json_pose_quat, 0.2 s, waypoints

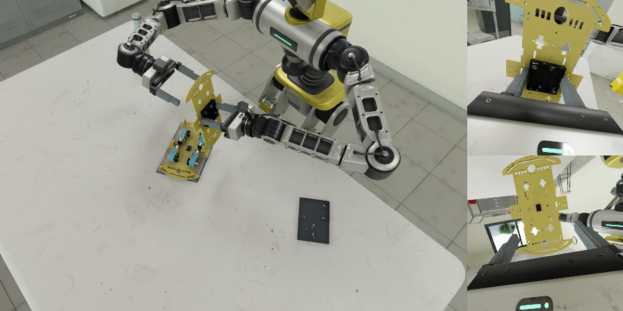R 438 -73 1047, -37 89 -26, -92 -39 -5, 110. L 415 16 997, 33 -93 -18, -94 -33 -1, 63. Base. Camera 858 651 1822, -38 -46 -80, -76 65 -1
{"right": {"position": [0.438, -0.073, 1.047], "rotation": [0.351, -0.671, 0.425, 0.497], "gripper": 0.110}, "left": {"position": [0.415, 0.016, 0.997], "rotation": [0.369, 0.624, -0.447, 0.524], "gripper": 0.063}, "base": [0.000, 0.000, 0.000]}

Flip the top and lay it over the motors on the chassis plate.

{"right": {"position": [0.436, -0.112, 1.023], "rotation": [0.307, -0.749, 0.393, 0.436]}, "left": {"position": [0.414, 0.019, 0.997], "rotation": [0.369, 0.625, -0.446, 0.524], "gripper": 0.053}}
